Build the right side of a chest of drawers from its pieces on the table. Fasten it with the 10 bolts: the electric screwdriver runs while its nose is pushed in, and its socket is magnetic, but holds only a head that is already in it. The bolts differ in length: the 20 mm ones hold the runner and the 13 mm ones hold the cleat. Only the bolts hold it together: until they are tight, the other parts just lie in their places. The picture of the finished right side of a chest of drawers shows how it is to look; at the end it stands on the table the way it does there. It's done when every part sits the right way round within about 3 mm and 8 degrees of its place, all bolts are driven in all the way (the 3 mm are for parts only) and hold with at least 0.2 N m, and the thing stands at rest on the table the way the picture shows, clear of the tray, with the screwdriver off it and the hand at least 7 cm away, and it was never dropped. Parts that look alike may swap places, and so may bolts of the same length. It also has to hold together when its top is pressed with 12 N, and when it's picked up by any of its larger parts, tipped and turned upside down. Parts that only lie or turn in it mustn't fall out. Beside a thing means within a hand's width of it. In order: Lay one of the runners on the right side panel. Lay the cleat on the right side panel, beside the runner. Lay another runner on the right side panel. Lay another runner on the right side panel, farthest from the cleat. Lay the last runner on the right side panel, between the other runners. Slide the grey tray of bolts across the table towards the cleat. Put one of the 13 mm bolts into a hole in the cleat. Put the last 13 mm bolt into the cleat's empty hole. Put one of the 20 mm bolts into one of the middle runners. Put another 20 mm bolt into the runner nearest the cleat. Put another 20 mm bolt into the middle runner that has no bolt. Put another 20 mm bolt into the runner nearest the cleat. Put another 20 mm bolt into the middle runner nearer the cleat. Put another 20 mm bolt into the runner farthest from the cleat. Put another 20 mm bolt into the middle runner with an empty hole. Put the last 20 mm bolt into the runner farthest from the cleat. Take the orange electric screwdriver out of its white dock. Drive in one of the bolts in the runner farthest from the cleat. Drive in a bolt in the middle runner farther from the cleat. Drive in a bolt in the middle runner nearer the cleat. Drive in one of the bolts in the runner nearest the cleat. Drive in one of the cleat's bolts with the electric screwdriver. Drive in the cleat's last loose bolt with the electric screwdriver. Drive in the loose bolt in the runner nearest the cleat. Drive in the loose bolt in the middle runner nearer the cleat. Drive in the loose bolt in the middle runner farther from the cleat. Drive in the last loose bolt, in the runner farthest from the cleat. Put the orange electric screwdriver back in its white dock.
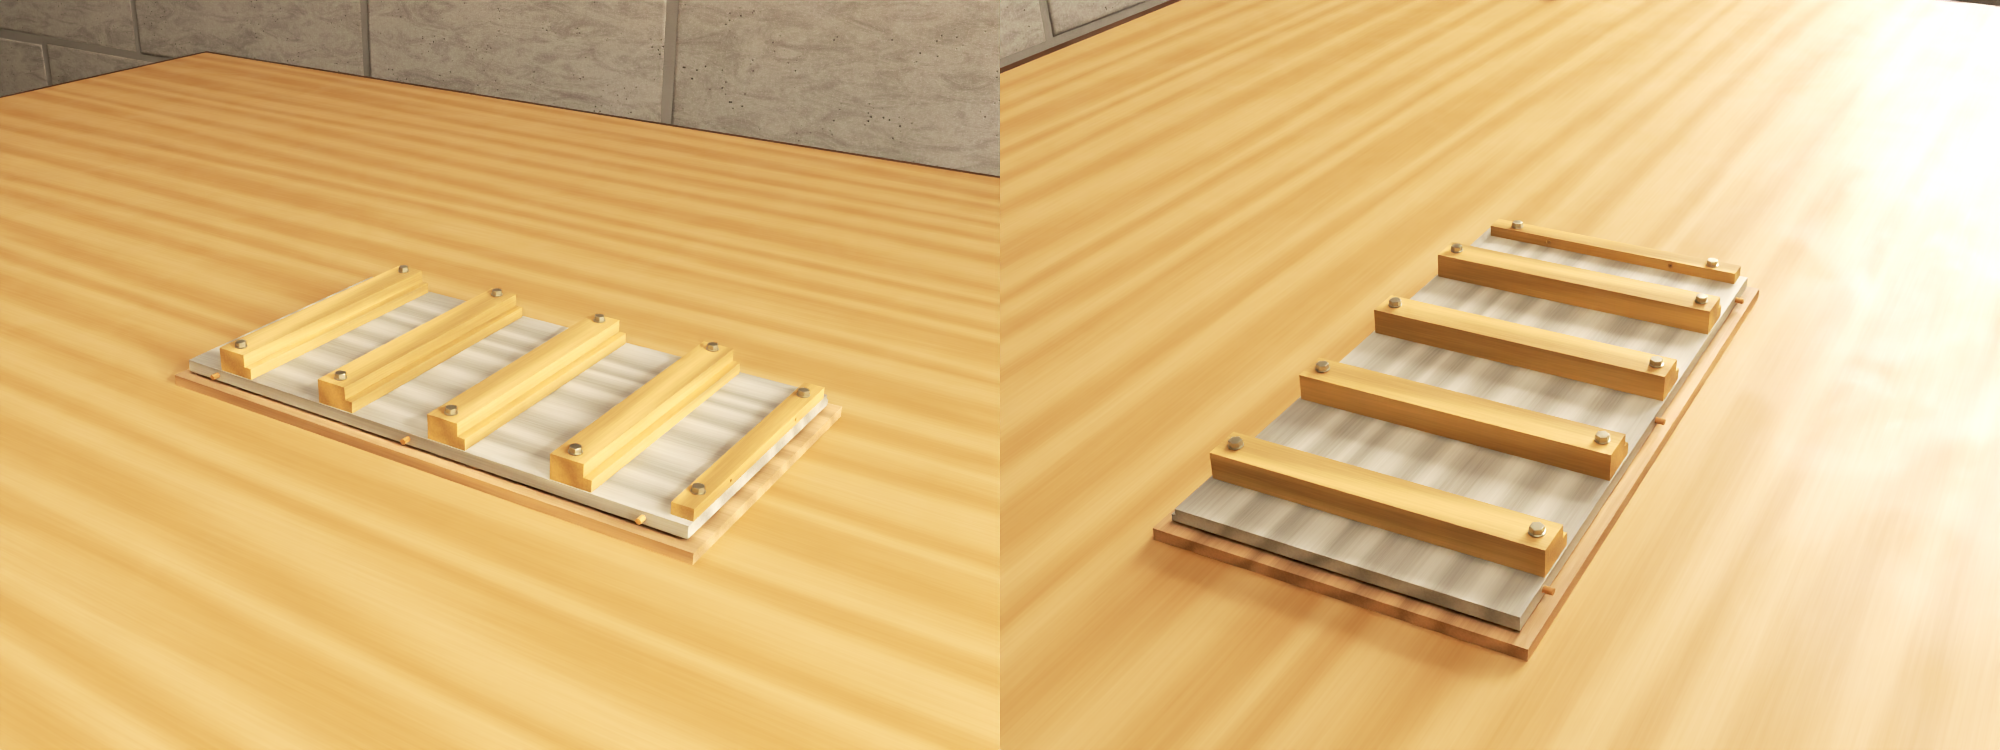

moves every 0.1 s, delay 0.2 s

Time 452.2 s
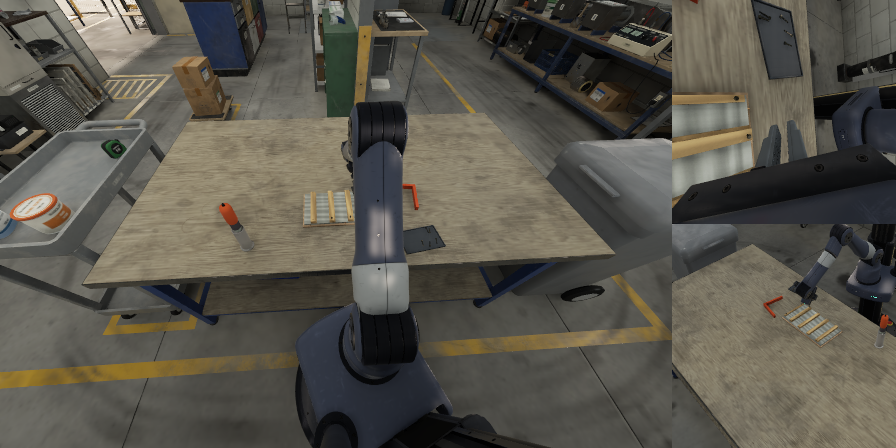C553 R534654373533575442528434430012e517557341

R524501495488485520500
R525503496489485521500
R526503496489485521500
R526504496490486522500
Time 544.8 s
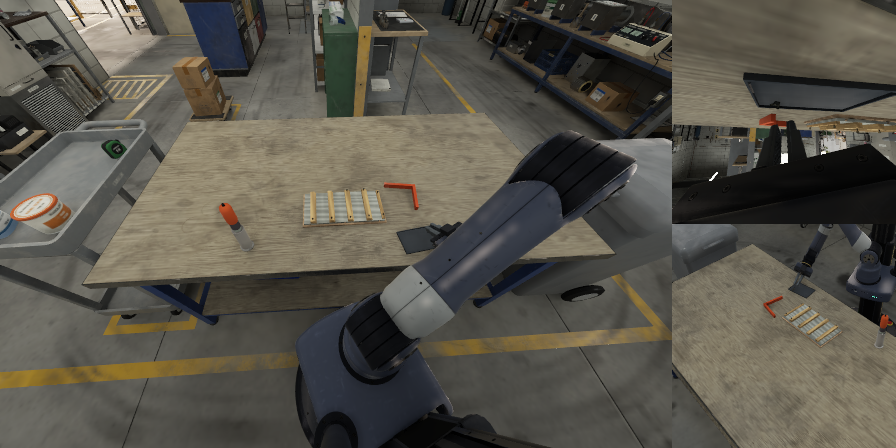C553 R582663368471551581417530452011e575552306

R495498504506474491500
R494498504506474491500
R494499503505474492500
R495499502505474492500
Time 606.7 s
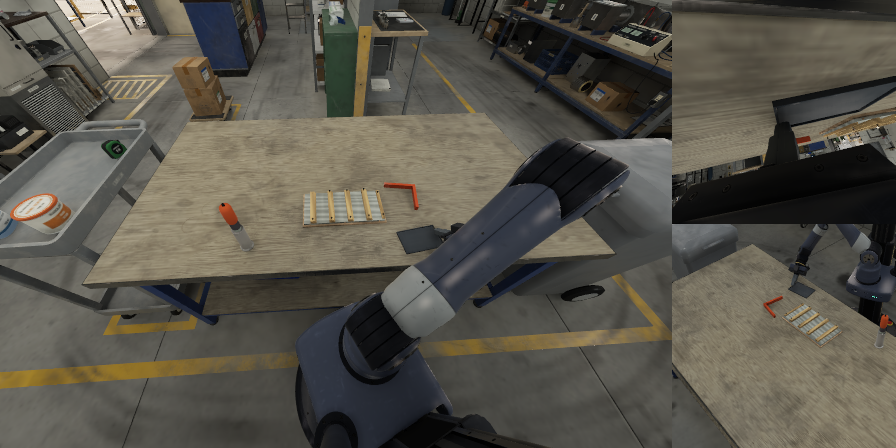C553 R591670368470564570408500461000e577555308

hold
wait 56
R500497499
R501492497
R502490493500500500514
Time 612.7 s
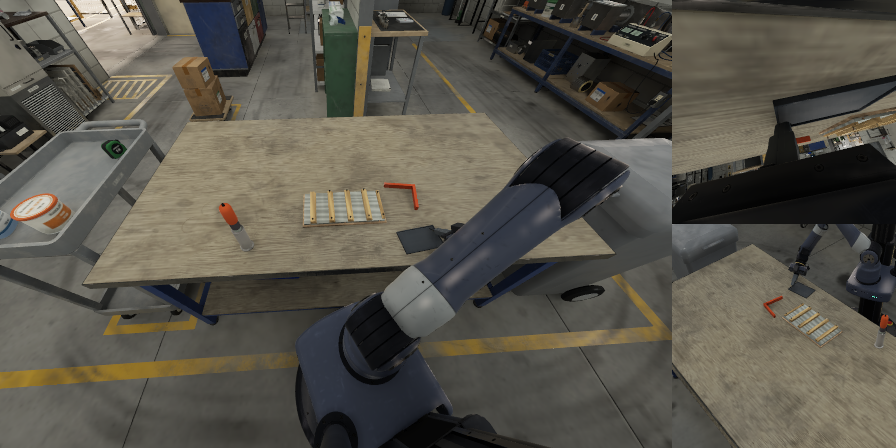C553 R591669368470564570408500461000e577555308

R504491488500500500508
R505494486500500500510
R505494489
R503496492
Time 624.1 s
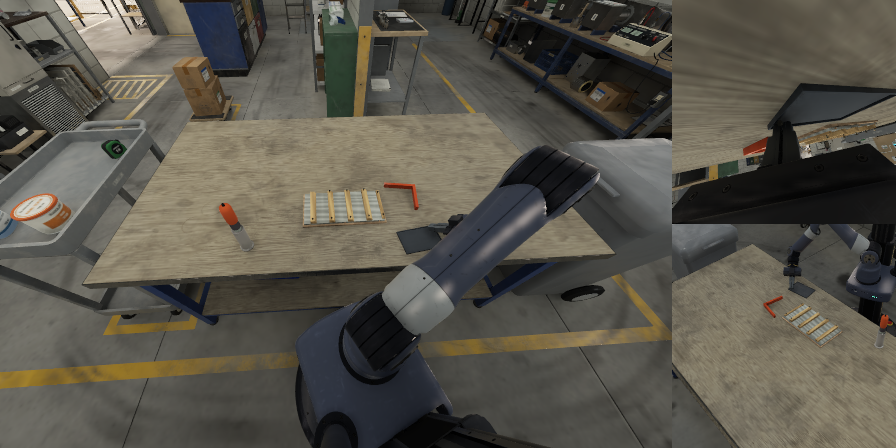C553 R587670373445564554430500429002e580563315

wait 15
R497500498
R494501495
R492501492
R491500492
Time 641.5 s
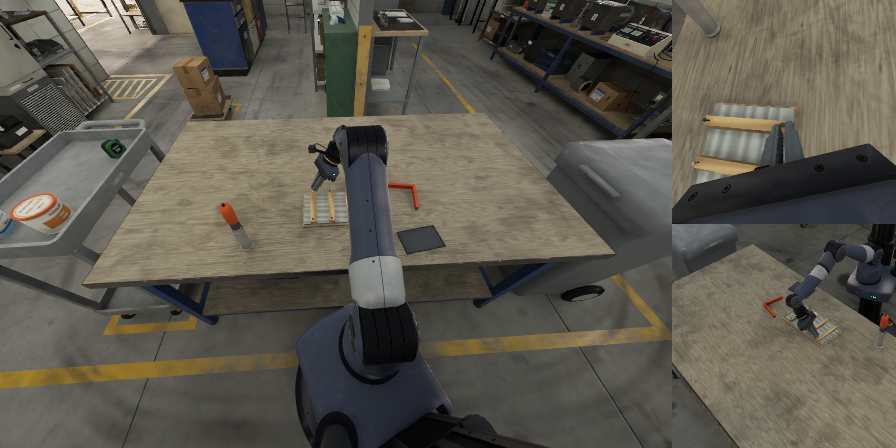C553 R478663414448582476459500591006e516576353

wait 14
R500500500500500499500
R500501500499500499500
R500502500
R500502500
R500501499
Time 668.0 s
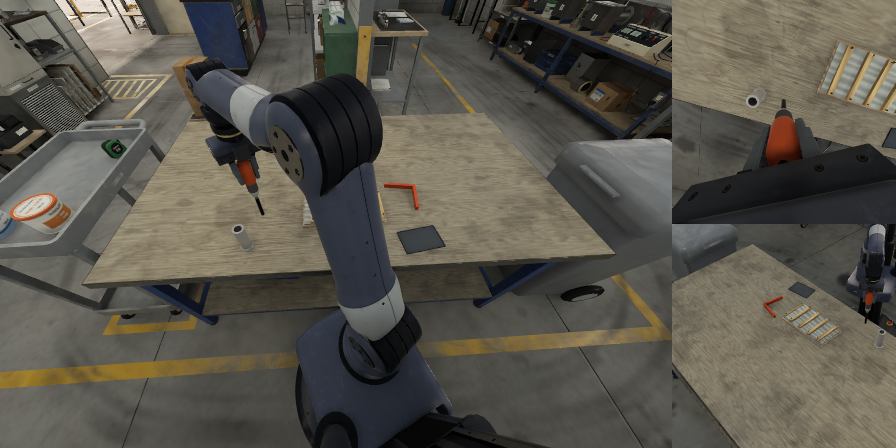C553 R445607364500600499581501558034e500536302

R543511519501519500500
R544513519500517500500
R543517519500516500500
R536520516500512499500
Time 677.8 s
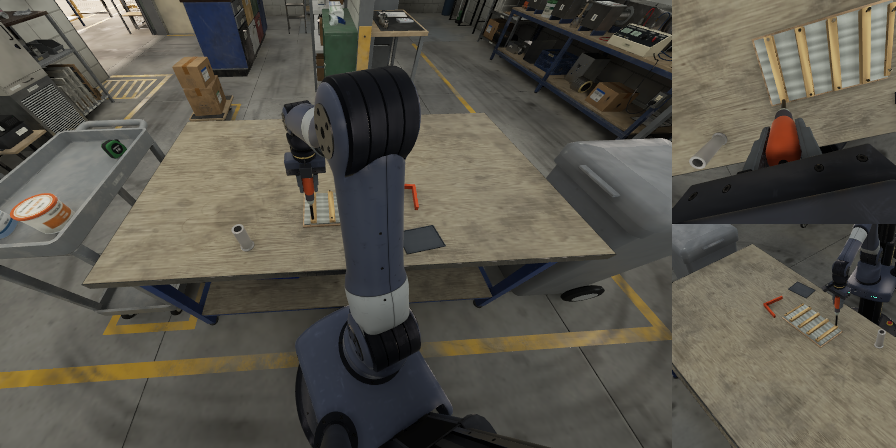C553 R480630378500600500599500513034e510536308

R500503499
hold
hold
R501503500
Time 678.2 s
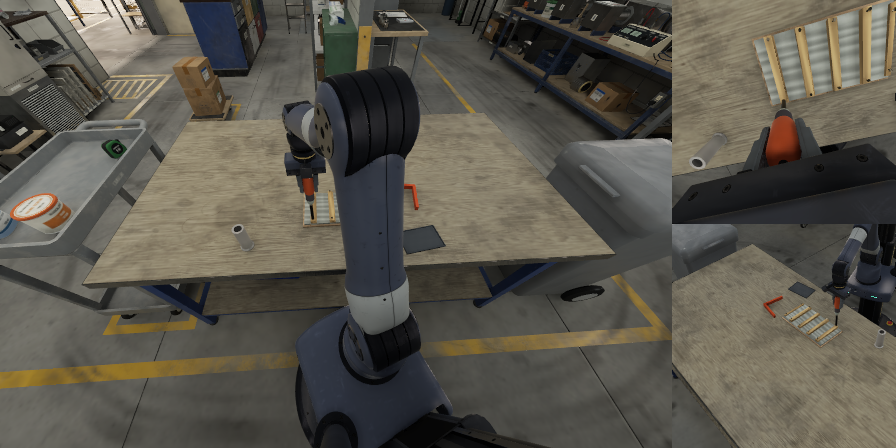C553 R480631378500600500599500513034e510536308

R501504500
hold
hold
hold
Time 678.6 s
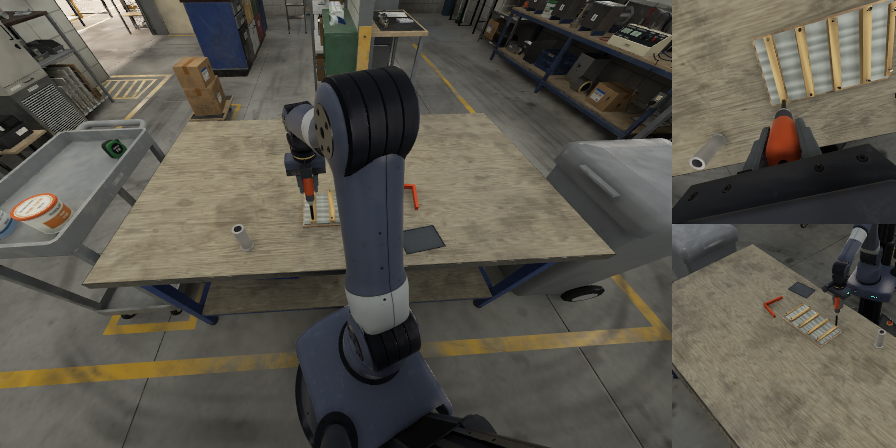C553 R480631378500600500599500513034e509536308

hold
hold
R501504499
hold
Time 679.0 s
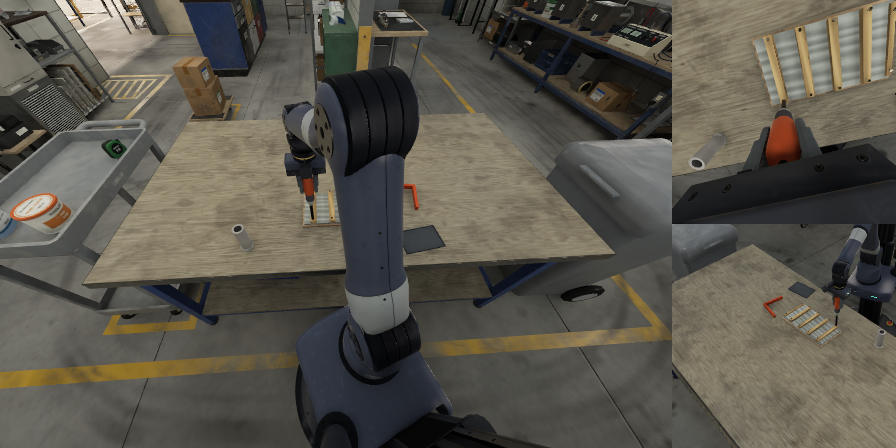C553 R480631378500600500599500513034e509536308

hold
hold
hold
hold
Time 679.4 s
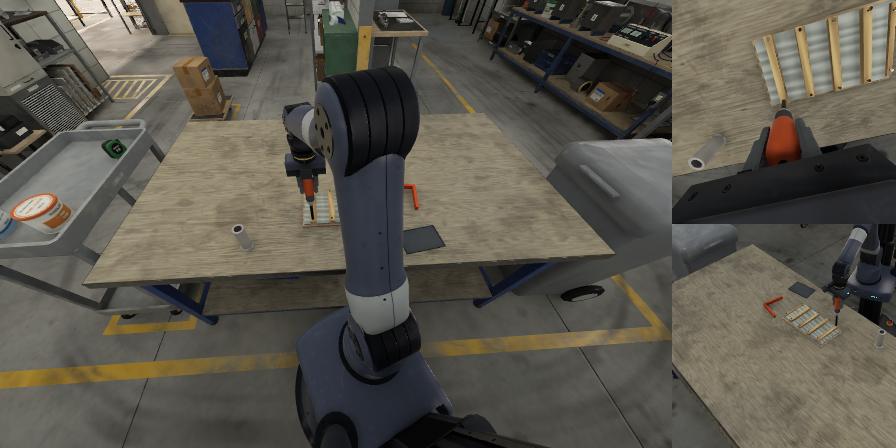C553 R480631378500600500599500513034e509536308

R500504500
hold
hold
hold
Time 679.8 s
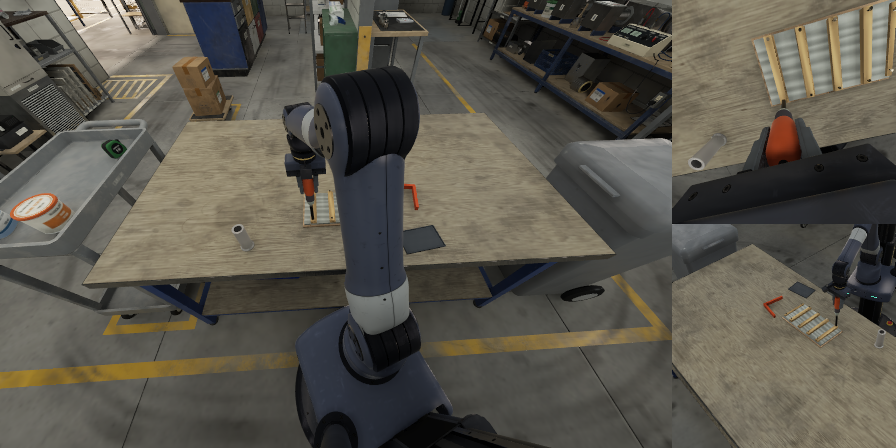C553 R480631378500600500599500513034e509536308

R501504499
hold
hold
hold
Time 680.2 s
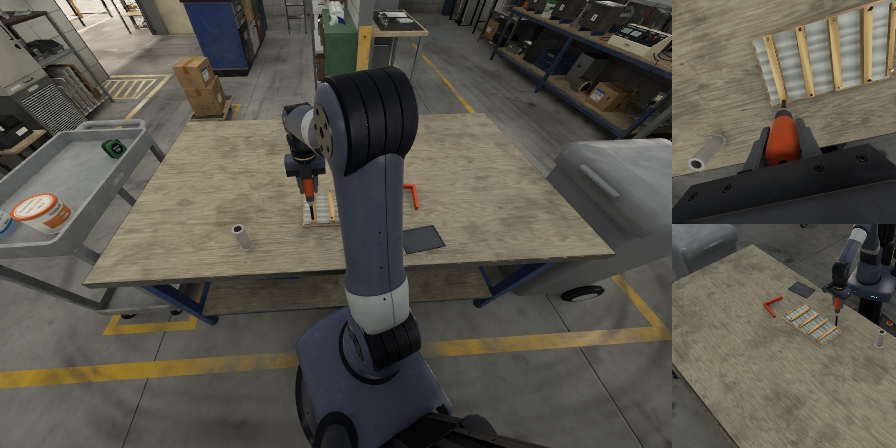C553 R479632378500600500599500513034e509536309

hold
hold
R501504500
hold
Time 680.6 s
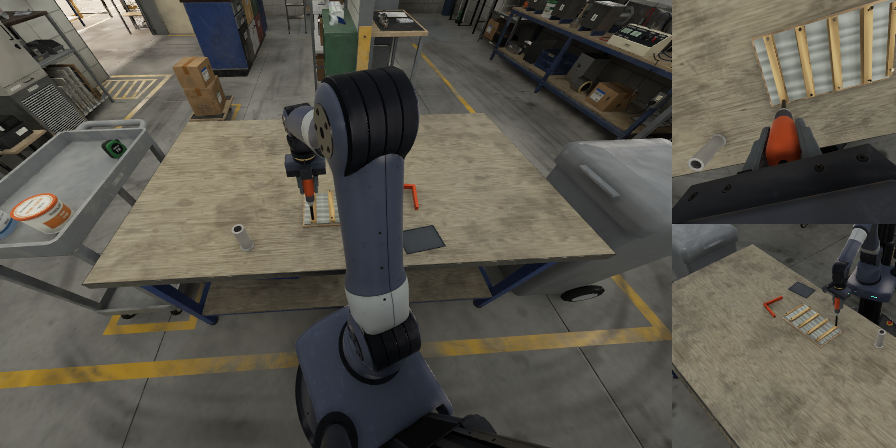C553 R480632378500600500599500513034e509536308

hold
hold
R500504499
hold
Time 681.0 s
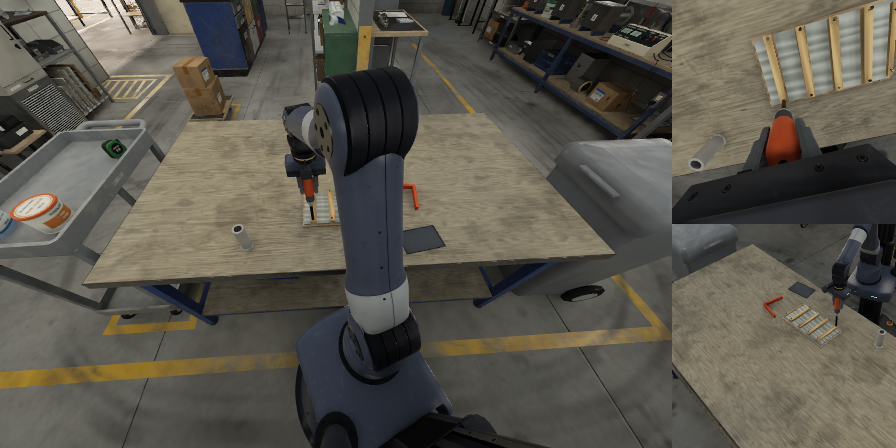C553 R480632378500600500599500513034e509536309

hold
hold
R501504500
hold
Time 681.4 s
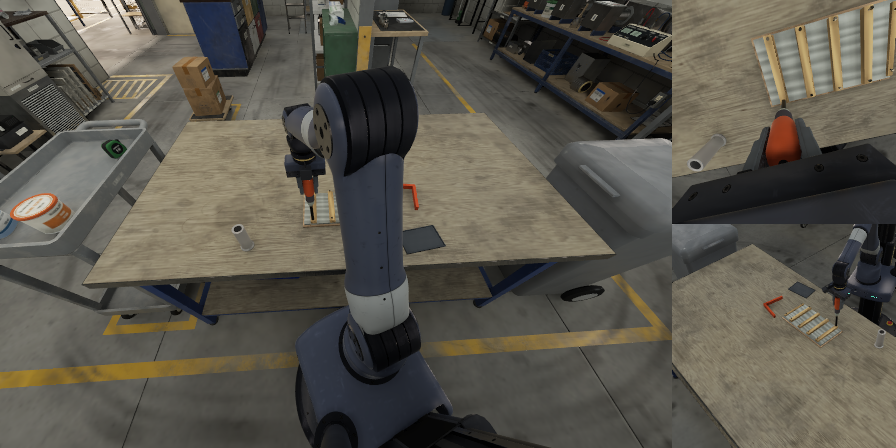C553 R479632378500600500599500513034e509536309

hold
hold
hold
R501504499
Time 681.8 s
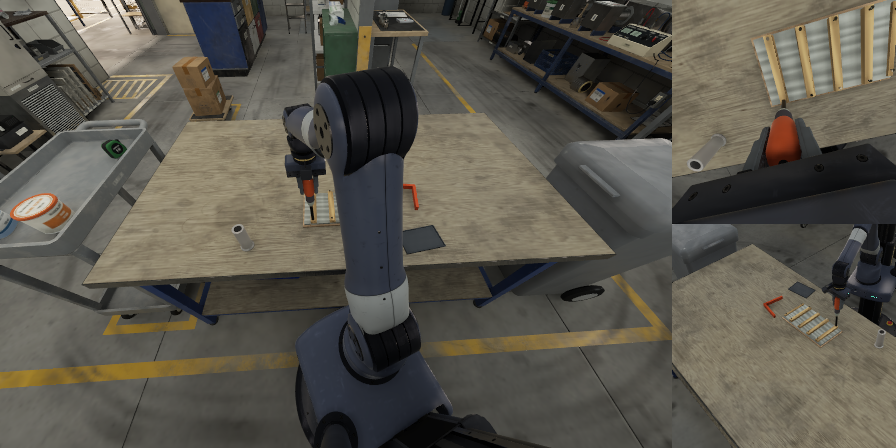C553 R480632378500600500599500513034e509536309

hold
hold
hold
R500504500
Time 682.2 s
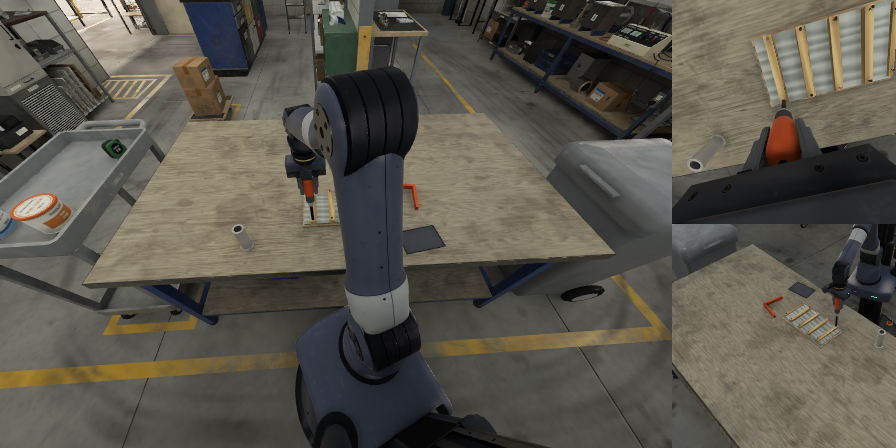C553 R480632378500600500599500513034e509536309

hold
hold
R501504499
hold
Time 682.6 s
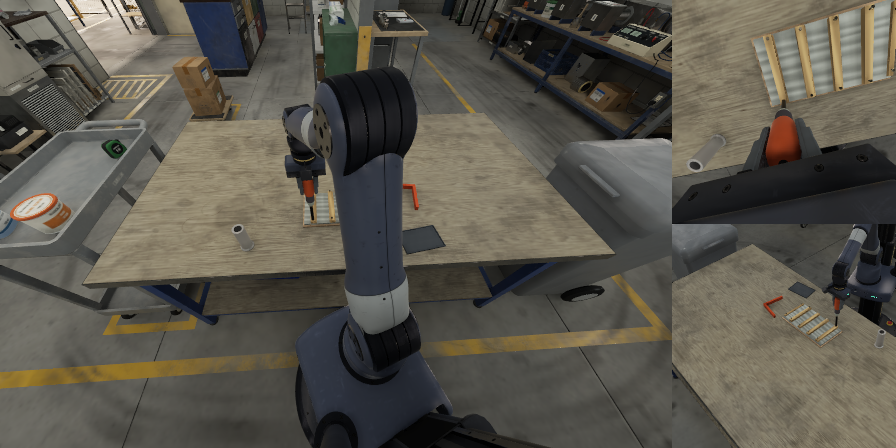C553 R479632378500600500599500513034e509536309

hold
hold
hold
hold
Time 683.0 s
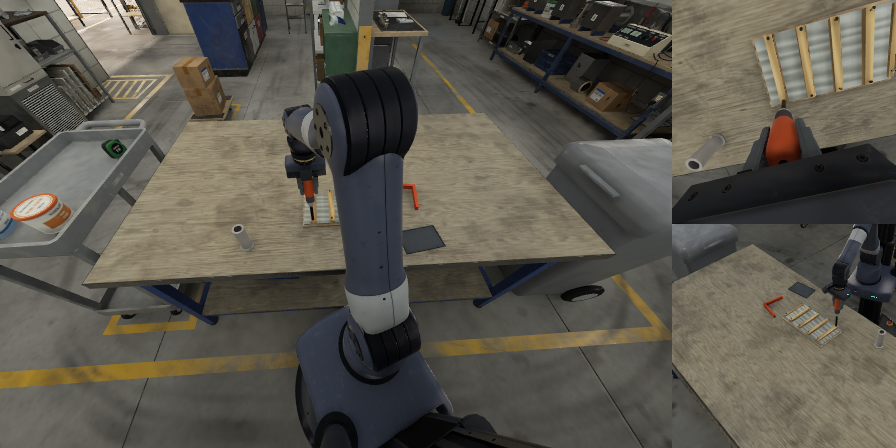C553 R480633378500600500599500513034e509536309

hold
hold
hold
hold
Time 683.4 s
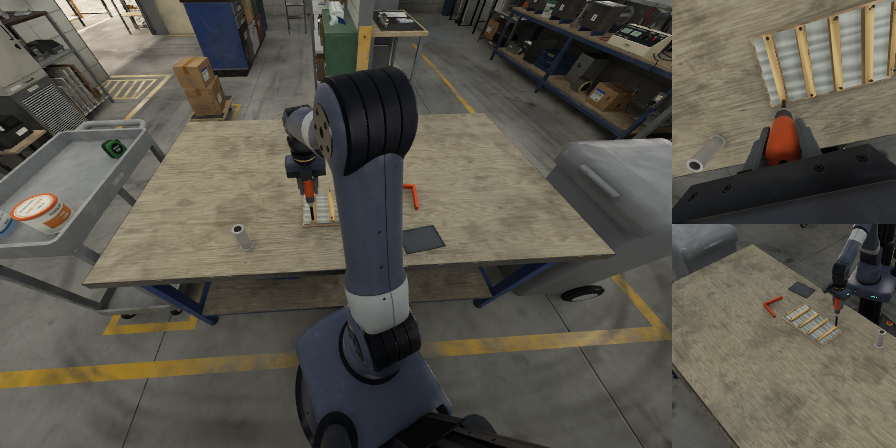C553 R480633378500600500599500513034e509536309

hold
hold
hold
hold
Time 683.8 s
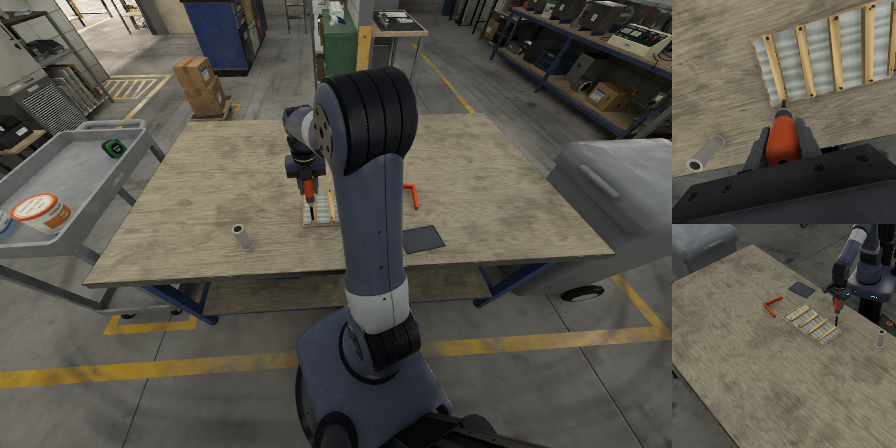C553 R480633378500600500599500513034e509536309

hold
hold
hold
hold
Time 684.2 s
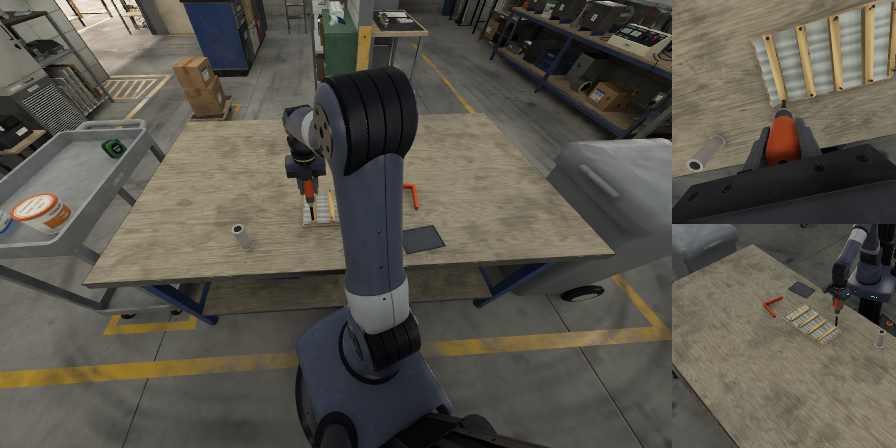C553 R480633378500600500599500513034e509536309

hold
hold
hold
hold
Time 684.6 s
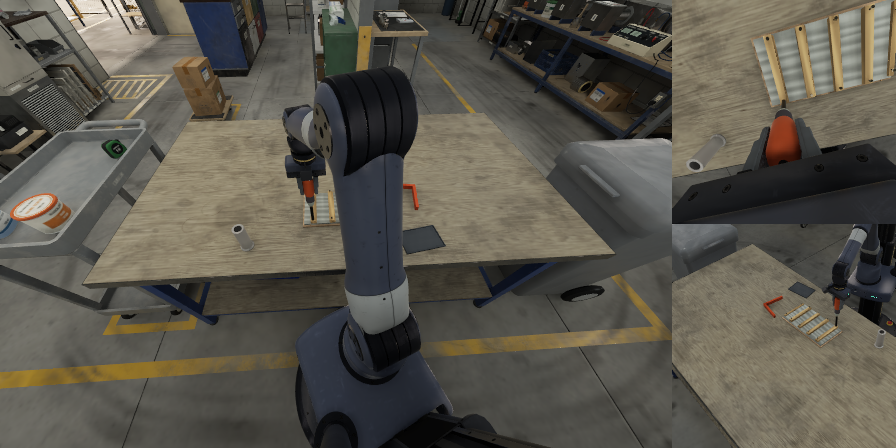C553 R480633378500600500599500513034e509536309

hold
hold
hold
hold
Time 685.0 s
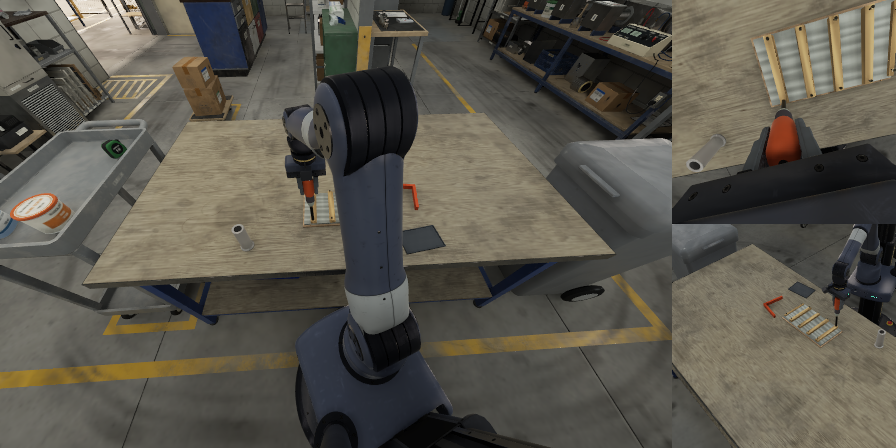C553 R480633378500600500599500513034e509536309

hold
hold
hold
hold
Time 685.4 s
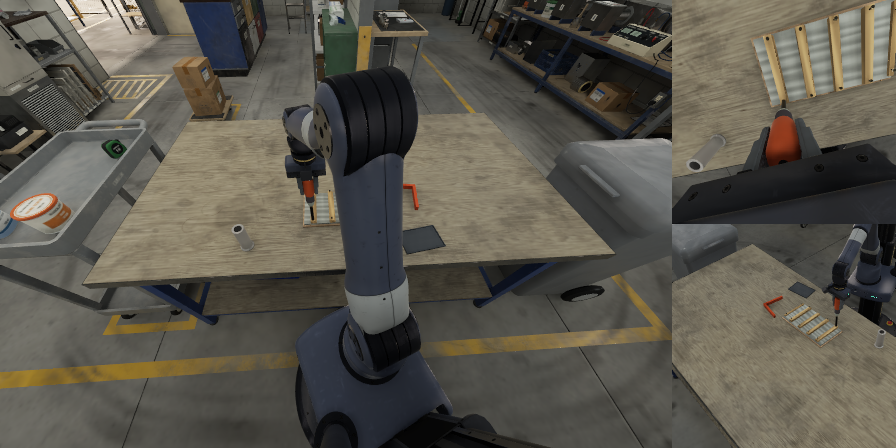C553 R480633378500600500599500513034e509536309

hold
hold
hold
hold
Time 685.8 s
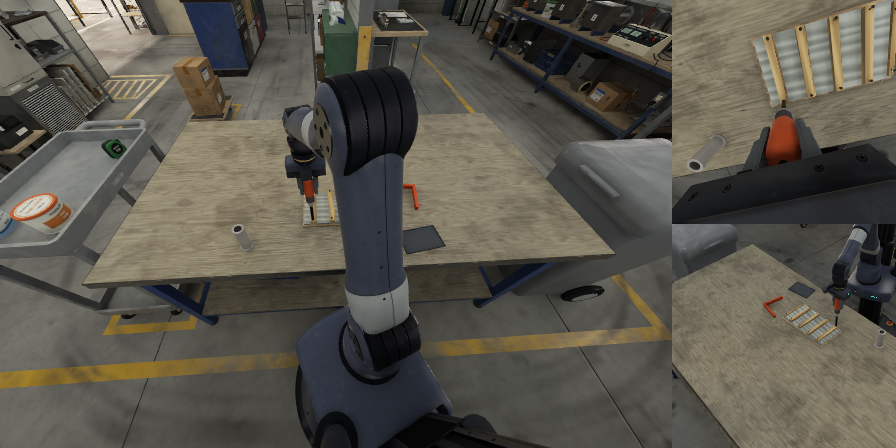C553 R480633378500600500599500513034e509536309

hold
hold
hold
hold
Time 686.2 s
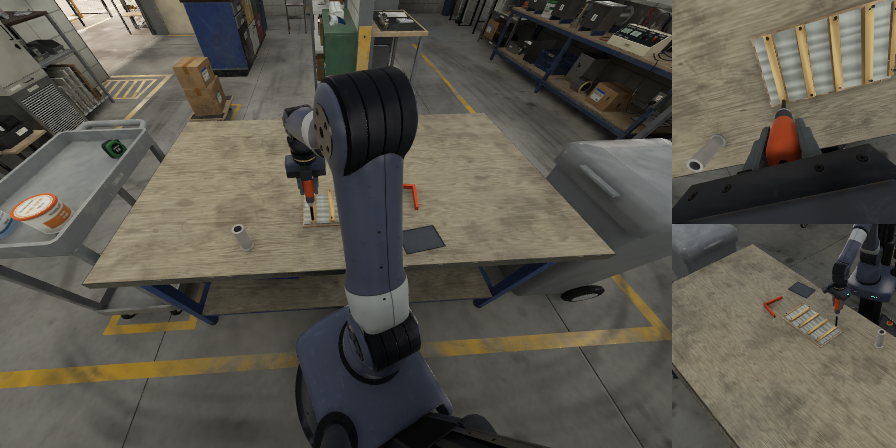C553 R480633378500600500599500513034e509536309

hold
hold
hold
hold
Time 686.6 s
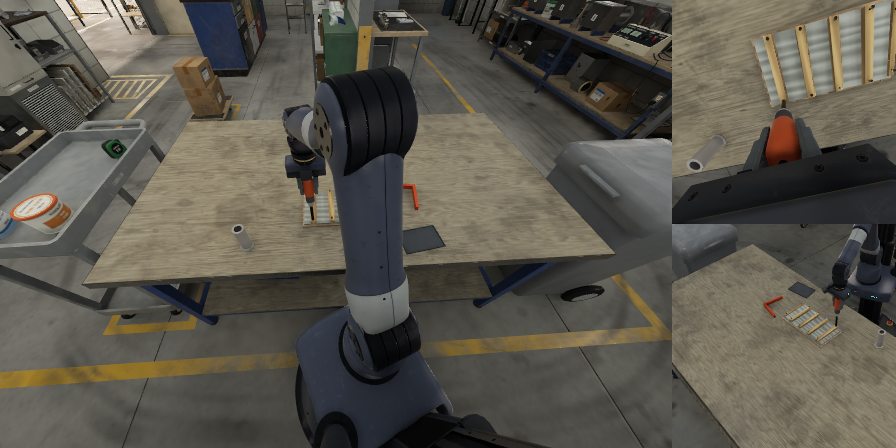C553 R480633378500600500599500513034e509536309

hold
hold
hold
hold
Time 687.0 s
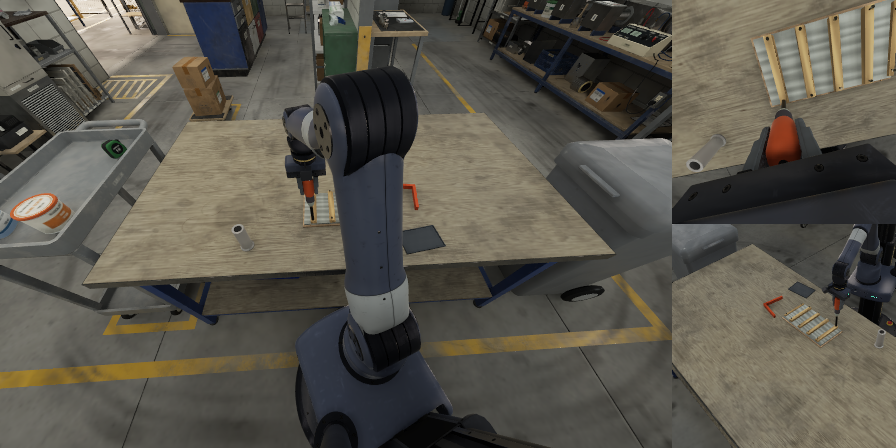C553 R480633378500600500599500513034e509536309

hold
hold
hold
hold
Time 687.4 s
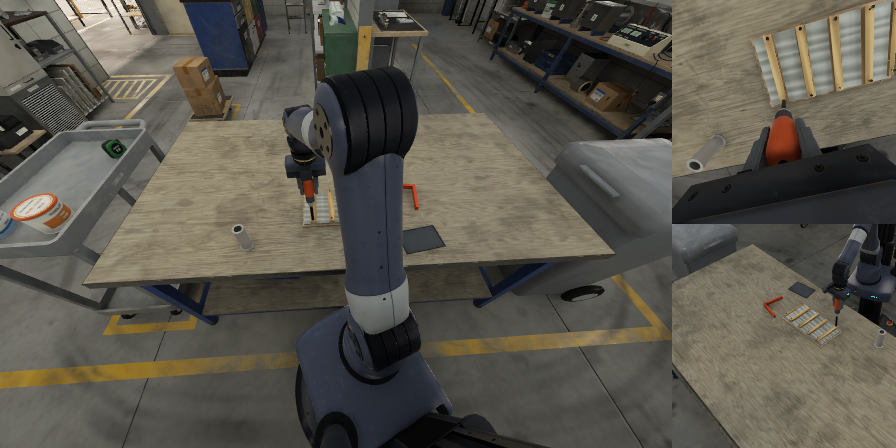C553 R480633378500600500599500513034e509536309

hold
hold
hold
hold
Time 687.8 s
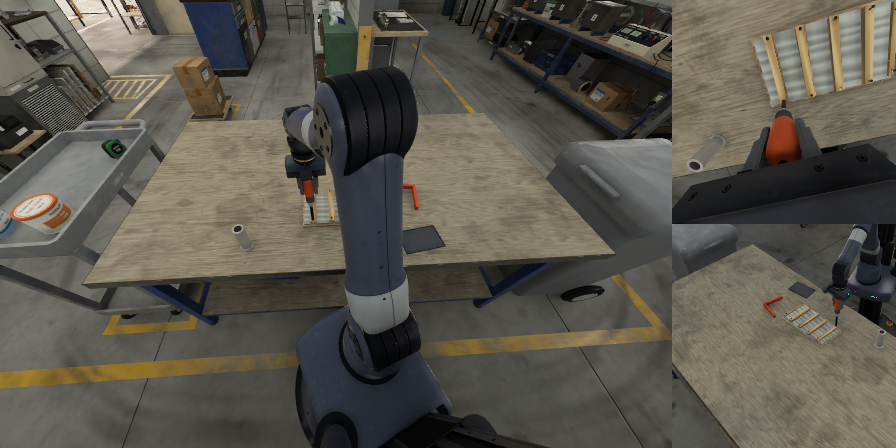C553 R480633378500600500599500513034e509536309

hold
R504502500500500503500
R509501500499500507500
R516501500499500512500
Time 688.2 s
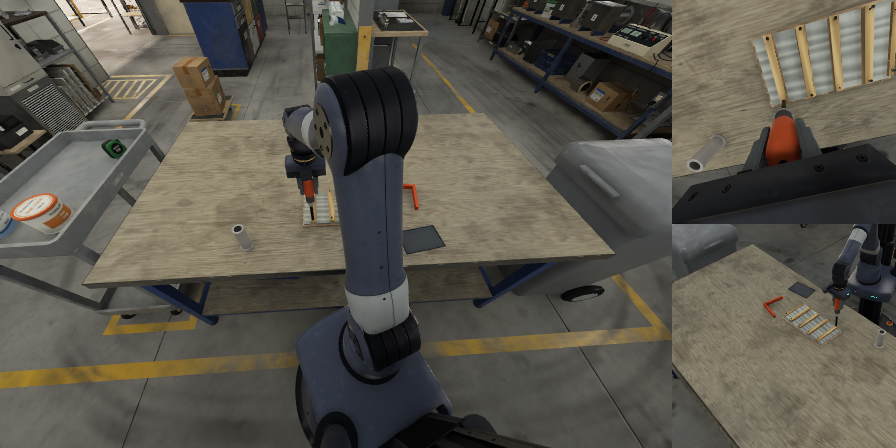C553 R480633378500600500599500513034e509536309

R521503500499500516500
R523505501498500517500
R522507501498500517500
R520507501499500516500
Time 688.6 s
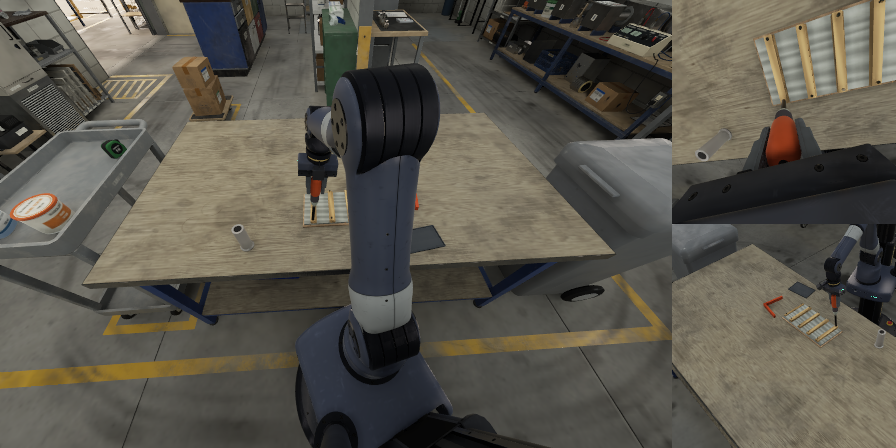C553 R486632379483599499598517513034e515535307

R518507501499500515500
R512506501499500510500
R507504500500500506500
R504501499
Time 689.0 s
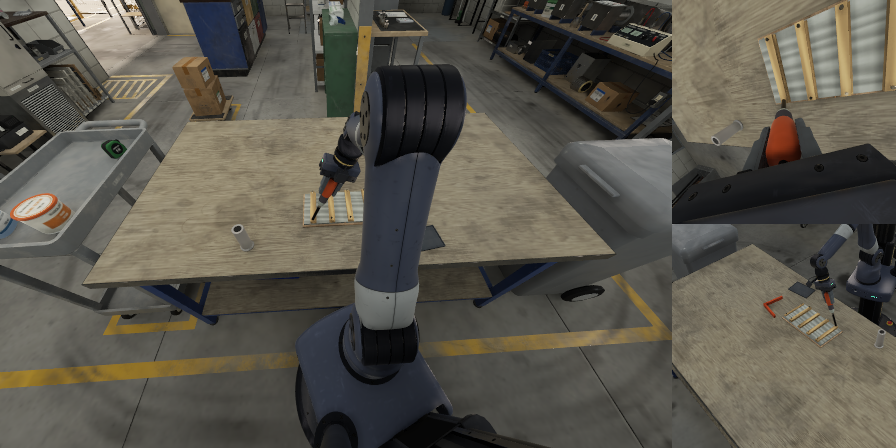C553 R492632380459591497591541510034e518533310

R503497500
R505492500
R508488500
R507486501500500495500
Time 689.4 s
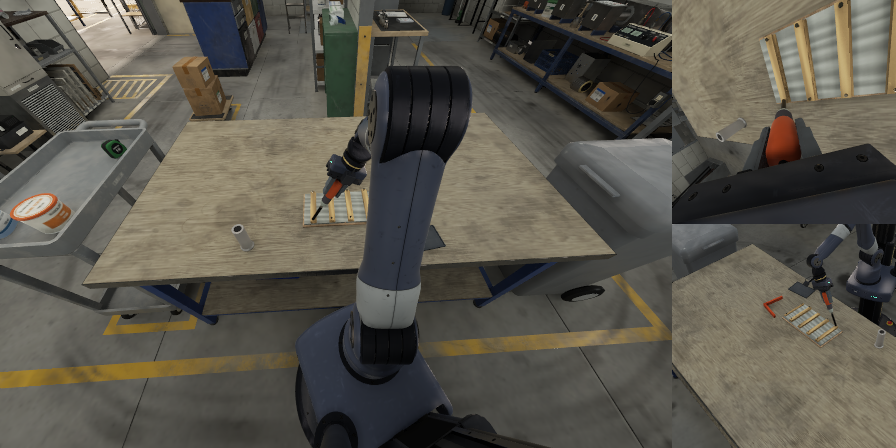C553 R494633380454589497588546510034e520534311

R503484502501500487500
R497486502502500481500
R494489501501500480500
R494493501501500481500
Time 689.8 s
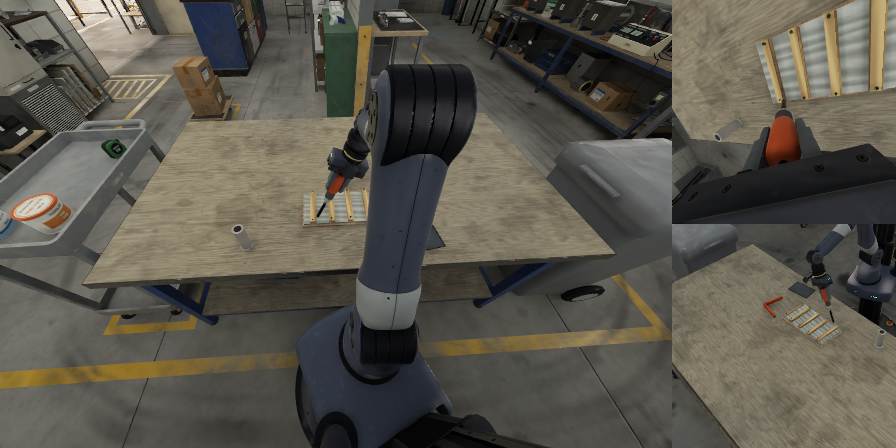C553 R496627381463593498592537511034e519532308

R496496501501500483500
R499497501501500487500
R501498501501500491500
R502499500501500495500
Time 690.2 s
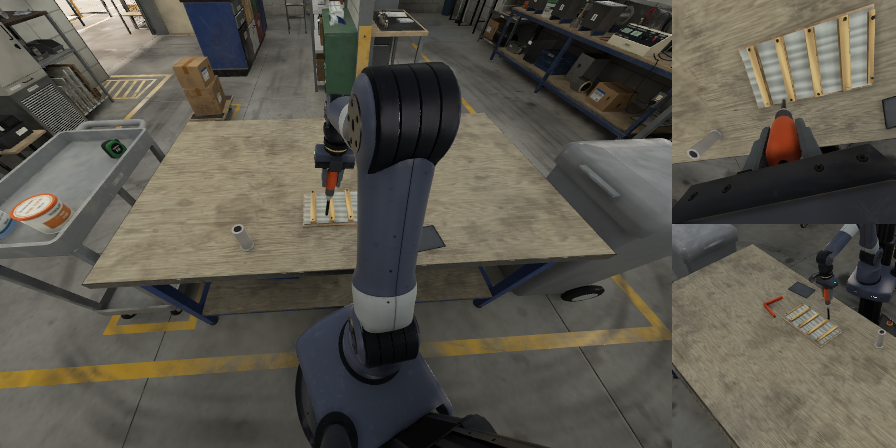C553 R497627381491600499599509513034e518534306

R501499500
hold
hold
hold
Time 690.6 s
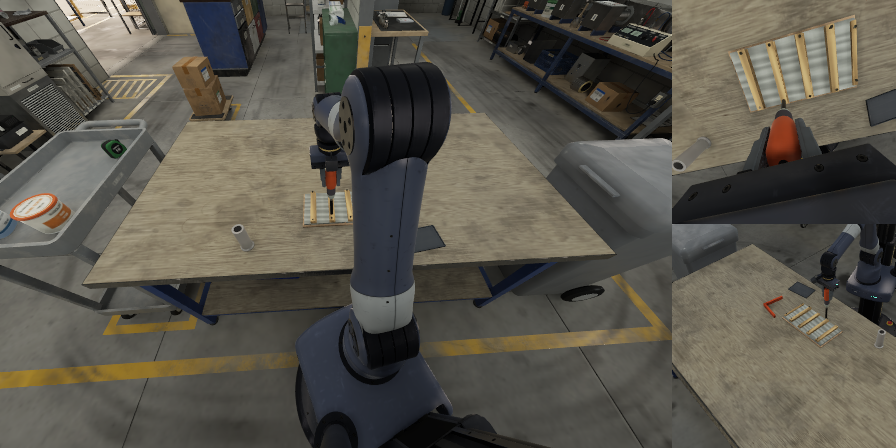C553 R497627381500600500599500513034e516534306

hold
hold
hold
hold
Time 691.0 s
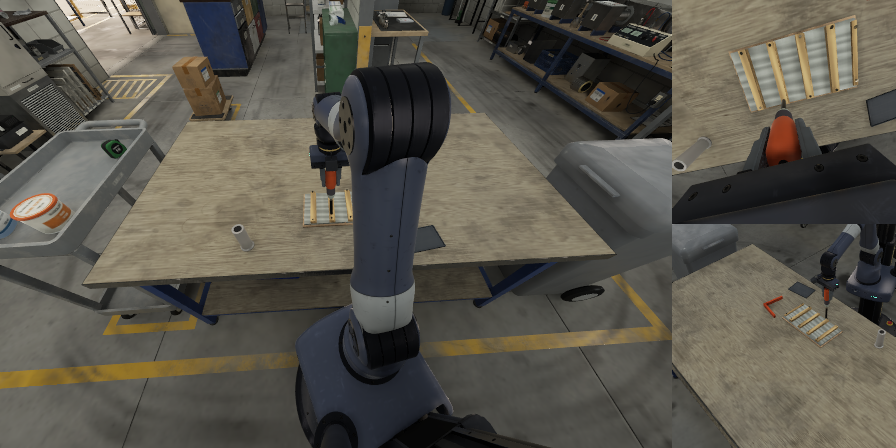C553 R497627381500600500599500513034e516534306

hold
hold
hold
hold
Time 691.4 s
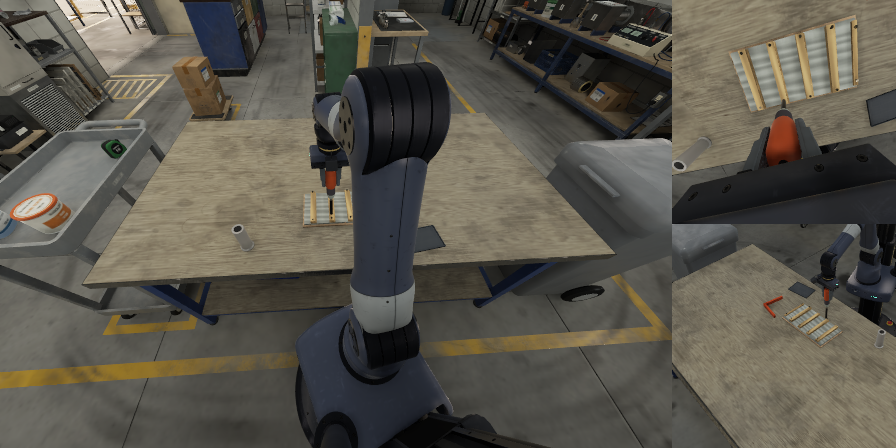C553 R497627381500600500599500513034e516534306

hold
hold
hold
hold
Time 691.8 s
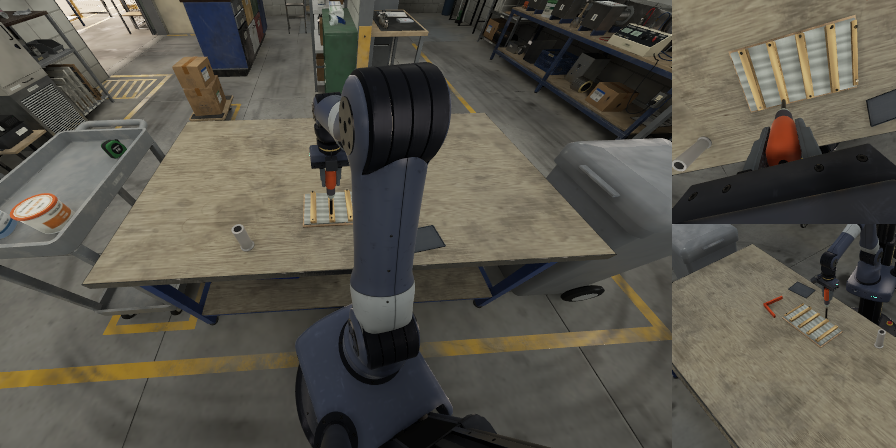C553 R497627381500600500599500513034e516534306

hold
hold
hold
hold
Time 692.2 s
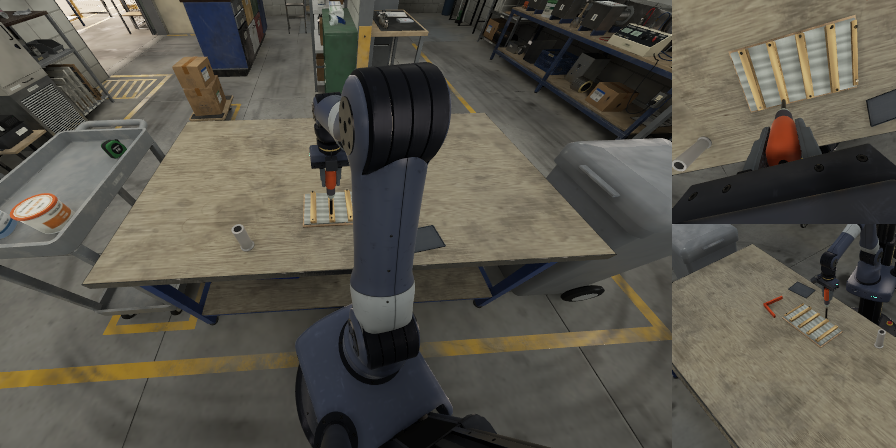C553 R497627381500600500599500513034e516534306

hold
hold
hold
hold
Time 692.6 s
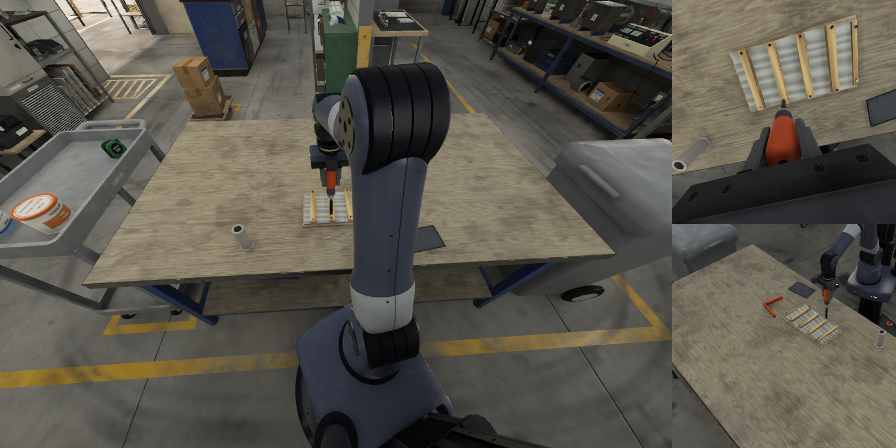C553 R497627381500600500599500513034e516534306

hold
hold
hold
hold
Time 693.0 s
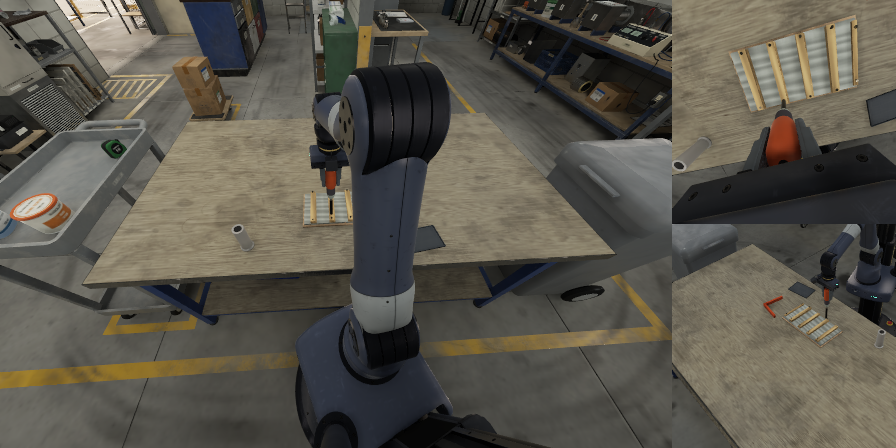C553 R497627381500600500599500513034e516534306

hold
hold
hold
hold
